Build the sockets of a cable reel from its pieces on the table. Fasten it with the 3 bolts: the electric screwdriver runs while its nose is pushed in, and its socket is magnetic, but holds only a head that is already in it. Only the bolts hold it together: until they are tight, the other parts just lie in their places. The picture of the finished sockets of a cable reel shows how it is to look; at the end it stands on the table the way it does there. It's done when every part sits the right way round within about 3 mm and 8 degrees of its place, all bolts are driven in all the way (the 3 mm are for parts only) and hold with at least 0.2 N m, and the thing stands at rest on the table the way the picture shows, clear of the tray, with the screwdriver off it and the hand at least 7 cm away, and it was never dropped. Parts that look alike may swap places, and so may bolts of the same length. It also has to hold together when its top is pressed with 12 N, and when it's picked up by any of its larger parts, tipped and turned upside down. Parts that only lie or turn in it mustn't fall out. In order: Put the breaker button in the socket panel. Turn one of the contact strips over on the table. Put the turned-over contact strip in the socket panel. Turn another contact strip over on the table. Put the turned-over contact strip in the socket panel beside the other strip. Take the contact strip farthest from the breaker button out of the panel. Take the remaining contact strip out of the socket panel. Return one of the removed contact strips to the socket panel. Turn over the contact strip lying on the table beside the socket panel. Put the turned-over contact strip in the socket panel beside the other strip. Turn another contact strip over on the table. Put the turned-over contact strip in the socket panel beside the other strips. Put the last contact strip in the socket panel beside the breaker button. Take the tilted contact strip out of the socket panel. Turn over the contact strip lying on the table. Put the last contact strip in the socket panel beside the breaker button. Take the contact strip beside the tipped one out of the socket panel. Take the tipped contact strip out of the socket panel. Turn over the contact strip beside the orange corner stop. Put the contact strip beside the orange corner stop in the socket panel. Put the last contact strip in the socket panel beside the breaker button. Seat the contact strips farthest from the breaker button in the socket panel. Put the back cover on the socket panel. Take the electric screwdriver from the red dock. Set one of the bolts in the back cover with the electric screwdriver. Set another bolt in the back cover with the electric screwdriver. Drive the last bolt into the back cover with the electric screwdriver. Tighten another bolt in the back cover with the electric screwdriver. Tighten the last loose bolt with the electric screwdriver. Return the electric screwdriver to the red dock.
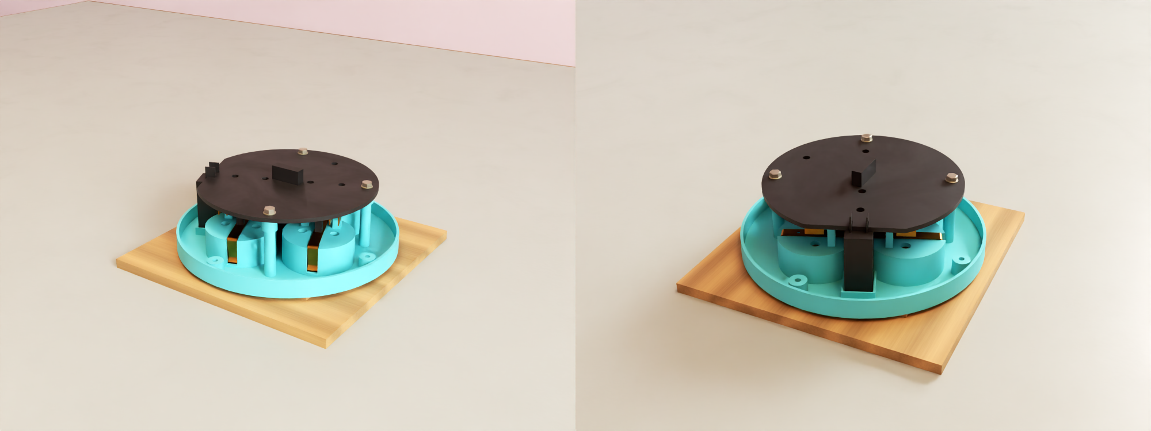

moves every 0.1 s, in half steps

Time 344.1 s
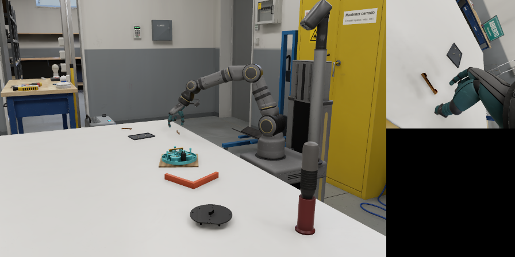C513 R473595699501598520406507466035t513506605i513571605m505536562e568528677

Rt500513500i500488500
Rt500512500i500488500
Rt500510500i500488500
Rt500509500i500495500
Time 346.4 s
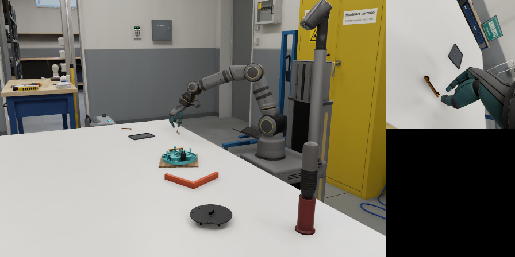C513 R474596696499597524406507468005t513527604i513552605m505536563e570527675

R516512448524510512500
R515512442526510511500
R516512444524510512500
R514518454519508510500
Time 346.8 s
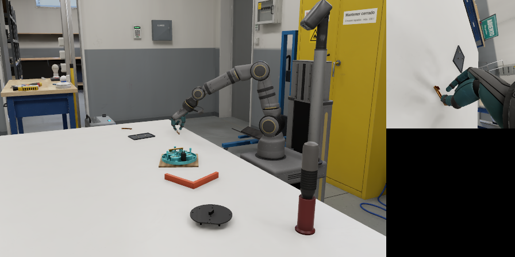C513 R476598688494592538404505474004t513527604i513551605m505536563e575524667

R510522466512504508500
R505524481506502504500
R503522490
hold
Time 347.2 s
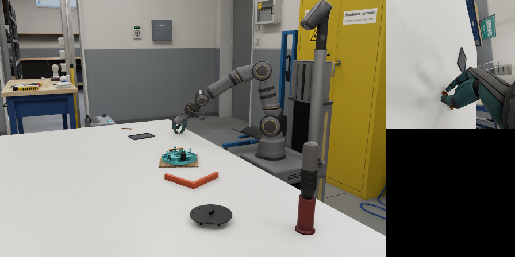C513 R477602685492591541403503476004t513527604i513551605m505536563e576524665

hold
hold
hold
hold
hold
hold
hold
hold
Ri500501500
hold
R498500501
hold
hold
hold
hold
R500502500
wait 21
Rt500502500i500498500
R498500501
